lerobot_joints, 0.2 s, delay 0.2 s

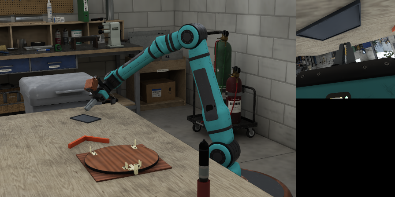R joints 55 12 111 66 62 -106, 603 -479 64, 77 28 -57, -28 96 9, 6. Camera 1221 1724 644, -39 -89 -23, -91 41 -2
{"j1.pos": 55.5, "j2.pos": 12.0, "j3.pos": 110.7, "j4.pos": 65.9, "j5.pos": 61.7, "j6.pos": -105.5, "grip.pos": 6}

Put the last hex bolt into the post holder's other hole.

{"j1.pos": 48.2, "j2.pos": 4.7, "j3.pos": 115.9, "j4.pos": 59.2, "j5.pos": 57.1, "j6.pos": -82.7, "grip.pos": 3}
